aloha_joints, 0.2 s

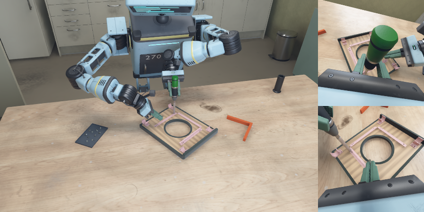R joints 99 46 -76 102 100 -54 134, 527 -92 75, 6 69 -72, 100 0 9, 2. L joints 134 10 -108 131 -140 97 -60, 458 -1 156, 82 -7 -57, -9 -100 0, 31. Torso joints 345. Base. Camera 1480 -264 876, -79 14 -60, 18 98 -1
[2.332, 0.172, -1.879, 2.282, -2.445, 1.696, -1.051, 0.28, 1.735, 0.797, -1.334, 1.783, 1.752, -0.940, 2.338, 0.01, 0.345, 0.000, 0.000, 0.000]

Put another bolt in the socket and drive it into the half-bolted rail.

[2.332, 0.172, -1.879, 2.281, -2.441, 1.695, -1.054, 0.00, 1.700, 0.759, -1.347, 1.766, 1.726, -0.880, 2.457, 0.00, 0.345, 0.000, 0.000, 0.000]
